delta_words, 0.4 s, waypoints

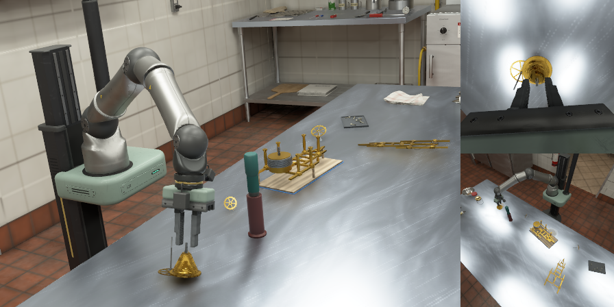R -154 600 1190, -13 96 -26, 92 2 -39, 26. Base. Camera 1443, -3 32 95, 100 9 0

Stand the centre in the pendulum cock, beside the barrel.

R right 0 tipaway 0 close 26 B500500500
